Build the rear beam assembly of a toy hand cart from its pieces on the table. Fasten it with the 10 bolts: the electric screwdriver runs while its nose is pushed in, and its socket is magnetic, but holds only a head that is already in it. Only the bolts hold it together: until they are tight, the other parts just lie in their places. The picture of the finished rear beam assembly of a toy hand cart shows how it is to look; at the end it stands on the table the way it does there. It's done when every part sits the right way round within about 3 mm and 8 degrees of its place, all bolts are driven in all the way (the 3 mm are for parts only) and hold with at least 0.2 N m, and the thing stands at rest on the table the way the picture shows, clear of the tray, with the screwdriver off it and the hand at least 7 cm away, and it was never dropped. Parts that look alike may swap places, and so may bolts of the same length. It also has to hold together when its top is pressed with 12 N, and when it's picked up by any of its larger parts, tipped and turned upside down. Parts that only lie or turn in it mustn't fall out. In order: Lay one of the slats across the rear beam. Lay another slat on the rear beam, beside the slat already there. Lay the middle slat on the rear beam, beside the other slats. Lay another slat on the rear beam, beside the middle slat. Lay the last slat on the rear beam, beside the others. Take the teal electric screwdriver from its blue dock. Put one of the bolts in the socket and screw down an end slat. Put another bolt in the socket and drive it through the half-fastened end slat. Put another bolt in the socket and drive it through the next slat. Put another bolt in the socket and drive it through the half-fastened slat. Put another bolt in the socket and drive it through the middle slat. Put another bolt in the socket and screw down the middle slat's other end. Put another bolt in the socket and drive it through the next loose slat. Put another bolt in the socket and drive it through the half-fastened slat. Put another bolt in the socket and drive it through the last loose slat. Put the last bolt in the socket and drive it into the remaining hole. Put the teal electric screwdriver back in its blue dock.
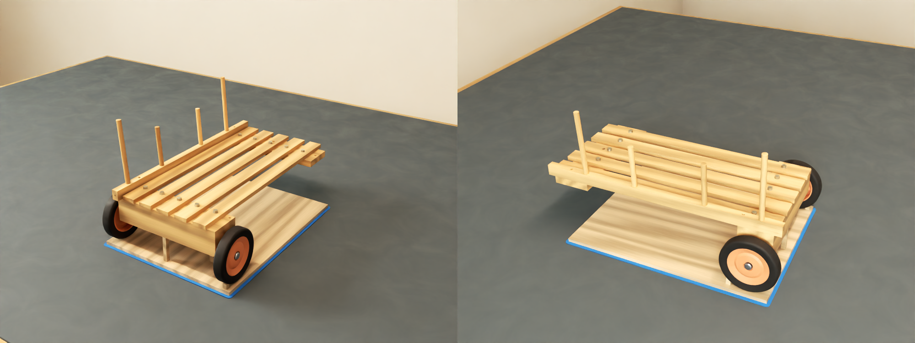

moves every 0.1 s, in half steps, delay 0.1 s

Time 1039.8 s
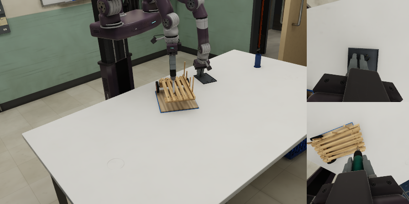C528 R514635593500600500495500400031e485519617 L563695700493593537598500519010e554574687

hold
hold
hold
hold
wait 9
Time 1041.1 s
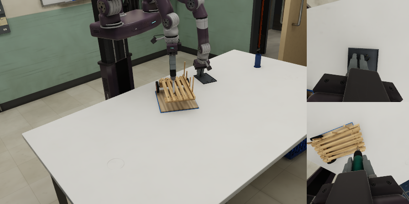C528 R514635593500600500495500400031e485519617 L563695700493593537598500519010e554574687

hold
hold
hold
hold
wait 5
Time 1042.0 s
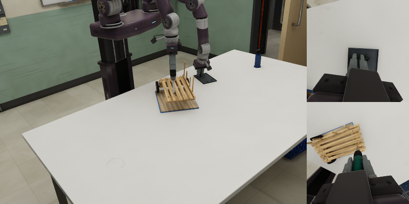C528 R514635593500600500495500400031e485519617 L563695700493593537598500519010e554574687

hold
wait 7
R498498501
R497500503
R497502503
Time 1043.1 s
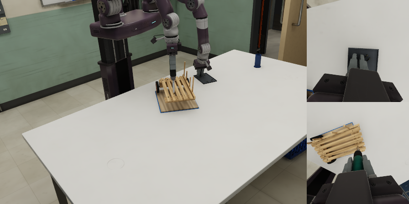C528 R514635593500600500495500400031e485519617 L563695700493593537598500519010e554574687

R497504503
R498504501
R498504501
R498504501
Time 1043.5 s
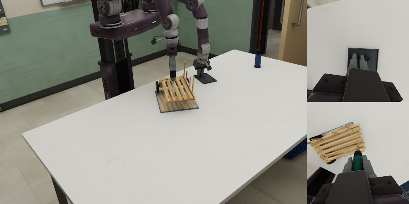C528 R514637593500600500495500400031e485520616 L563695700493593537598500519010e554574687

hold
R498500501
hold
R498500501
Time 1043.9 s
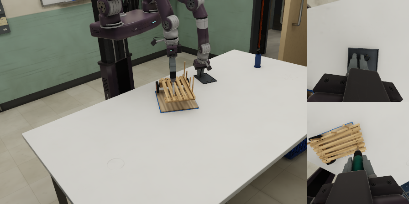C528 R514638593500600500495500400031e486521616 L563695700493593537598500519010e554574687

hold
R497500503
hold
R498500501
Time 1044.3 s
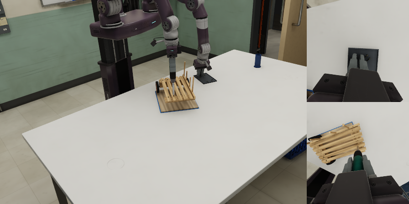C528 R514639593500600500495500400031e486521616 L563695700493593537598500519010e554574687

hold
R500500502
R500500502
R500500502
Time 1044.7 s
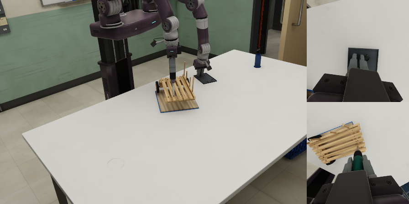C528 R514639593500600500495500400031e486522615 L563695700493593537598500519010e554574687

hold
R498498501
hold
hold
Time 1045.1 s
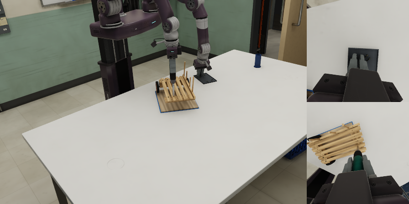C528 R514640593500600500495500400031e486522615 L563695700493593537598500519010e554574687

hold
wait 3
R499498504
R499504504
R500506502
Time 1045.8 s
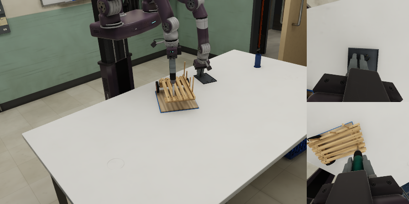C528 R514640593500600500495500400031e487522615 L563695700493593537598500519010e554574687

R498508501
R498508501
hold
hold
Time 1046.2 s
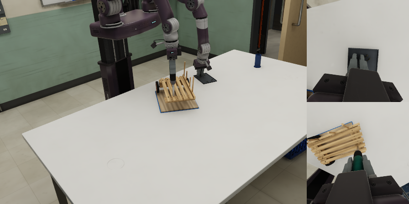C528 R514641593500600500495500400031e487523615 L563695700493593537598500519010e554574687

hold
R500506502
hold
hold
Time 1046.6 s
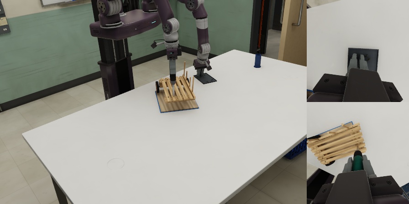C528 R514641593500600500495500400031e487523615 L563695700493593537598500519010e554574687

R498504501
hold
R498506501
hold
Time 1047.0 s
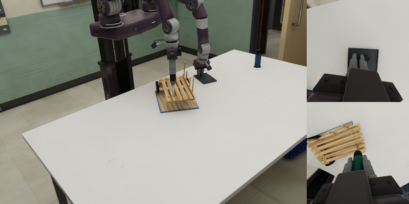C528 R514642593500600500495500400031e487523615 L563695700493593537598500519010e554574687

hold
R498504501500502498500
hold
R500506502
